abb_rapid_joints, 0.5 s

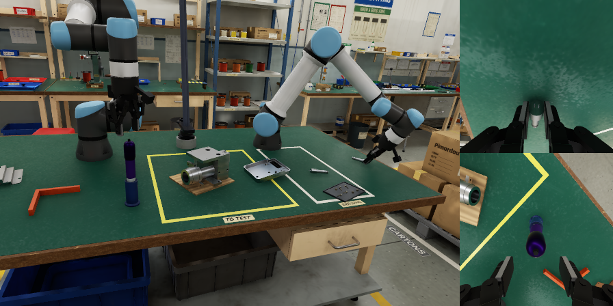R joints 1 -4 106 102 90 -44, 511 -281 263, 0 0 -100, 71 -71 0, 58. L joints -57 29 102 105 107 148, 381 800 29, -47 -18 -86, 36 -93 0, 19. Camera 1445 -292 544, -88 32 -36, 32 95 7
T_ROB_R: MoveAbsJ [0.7,-4.2,106.5,102.2,89.9,-44.3], vmax, fine, tool0;
T_ROB_R: g_MoveTo 58.2;
T_ROB_L: MoveAbsJ [-57.0,29.0,101.8,105.2,107.1,148.2], vmax, fine, tool0;
T_ROB_L: g_MoveTo 18.9;

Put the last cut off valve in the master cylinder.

T_ROB_L: MoveAbsJ [-54.9,21.7,103.4,100.7,107.3,141.1], vmax, fine, tool0;
T_ROB_L: g_MoveTo 0.1;
